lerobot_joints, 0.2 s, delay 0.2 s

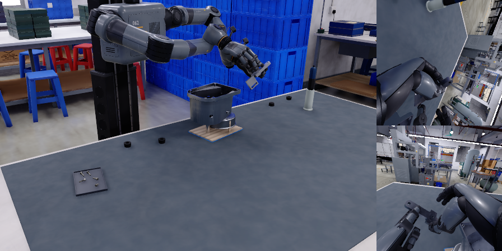R joints 77 12 -80 97 16 -98 138, 555 192 273, 47 35 -81, 82 -52 25, 60, tips 17 8 123, 27 84 125, 6 85 125, -13 40 67. L joints 15 91 -50 122 -37 -29 -94, 577 254 258, 83 -52 21, -43 -35 83, 5, tips 17 -37 123, 25 -58 124, 6 -59 124, -14 -43 56. Torso joints 655. Base. Camera 1235 -1138 613, -56 73 -39, 79 61 0
{"right_j1.pos": 76.7, "right_j2.pos": 12.3, "right_j3.pos": -80.3, "right_j4.pos": 97.1, "right_j5.pos": 15.9, "right_j6.pos": -97.5, "right_j7.pos": 137.8, "right_grip.pos": 62, "right_thumb_x.pos": 16.8, "right_thumb_y.pos": 8.3, "right_thumb_z.pos": 123.4, "right_index_x.pos": 27.0, "right_index_y.pos": 84.3, "right_index_z.pos": 125.1, "right_middle_x.pos": 5.6, "right_middle_y.pos": 85.1, "right_middle_z.pos": 124.5, "right_ring_x.pos": -13.1, "right_ring_y.pos": 40.5, "right_ring_z.pos": 66.8, "left_j1.pos": 15.1, "left_j2.pos": 90.6, "left_j3.pos": -50.4, "left_j4.pos": 122.4, "left_j5.pos": -36.8, "left_j6.pos": -28.7, "left_j7.pos": -94.0, "left_grip.pos": 5, "left_thumb_x.pos": 16.7, "left_thumb_y.pos": -37.0, "left_thumb_z.pos": 122.9, "left_index_x.pos": 24.5, "left_index_y.pos": -58.3, "left_index_z.pos": 124.0, "left_middle_x.pos": 5.6, "left_middle_y.pos": -58.8, "left_middle_z.pos": 124.1, "left_ring_x.pos": -13.5, "left_ring_y.pos": -42.7, "left_ring_z.pos": 56.5, "t1.pos": 655.5, "forward.pos": 0.0, "left.pos": 0.0, "turn_left.pos": 0.0}

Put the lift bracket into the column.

{"right_j1.pos": 76.5, "right_j2.pos": 12.3, "right_j3.pos": -80.3, "right_j4.pos": 96.7, "right_j5.pos": 15.8, "right_j6.pos": -97.0, "right_j7.pos": 137.8, "right_grip.pos": 62, "right_thumb_x.pos": 16.9, "right_thumb_y.pos": 8.4, "right_thumb_z.pos": 123.5, "right_index_x.pos": 27.1, "right_index_y.pos": 84.5, "right_index_z.pos": 125.1, "right_middle_x.pos": 5.6, "right_middle_y.pos": 85.3, "right_middle_z.pos": 124.5, "right_ring_x.pos": -13.2, "right_ring_y.pos": 40.7, "right_ring_z.pos": 66.4, "left_j1.pos": 16.2, "left_j2.pos": 91.7, "left_j3.pos": -49.4, "left_j4.pos": 122.0, "left_j5.pos": -37.3, "left_j6.pos": -26.1, "left_j7.pos": -94.4, "left_grip.pos": 0, "left_thumb_x.pos": 24.2, "left_thumb_y.pos": -74.1, "left_thumb_z.pos": 102.9, "left_index_x.pos": 22.5, "left_index_y.pos": -38.4, "left_index_z.pos": 114.4, "left_middle_x.pos": 5.6, "left_middle_y.pos": -40.9, "left_middle_z.pos": 114.5, "left_ring_x.pos": -13.4, "left_ring_y.pos": -42.7, "left_ring_z.pos": 56.4, "t1.pos": 655.5, "forward.pos": 0.0, "left.pos": 0.0, "turn_left.pos": 0.0}
